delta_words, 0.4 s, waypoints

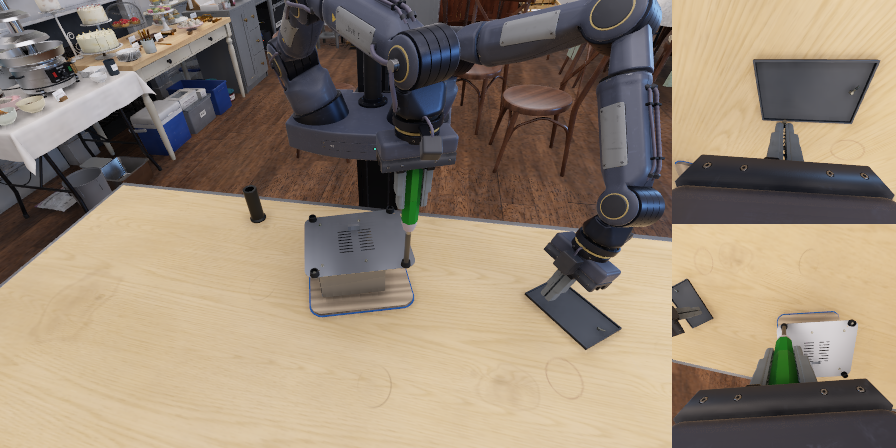R 96 365 464, 0 100 0, -99 -1 -10, 27. L 388 612 437, -28 96 -4, 32 5 -95, 2. Camera 657, -6 66 75, 100 8 0

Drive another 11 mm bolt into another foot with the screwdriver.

R down 4 tipaway 0 close 27 L left 40 up 20 away 10 tipaway 14 ccw 27 tipleft 9 close 2
